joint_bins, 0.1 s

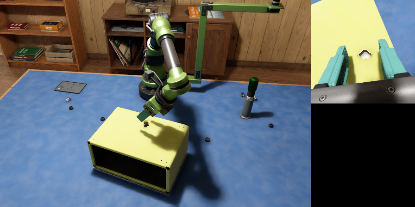R joints -13 35 6 73 -71 125 -86, 421 28 210, -29 -52 -80, -89 46 2, 49. Camera 1140 166 814, -78 -11 -61, -13 99 -1

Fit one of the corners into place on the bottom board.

143 115 135 141 155 101 138 133
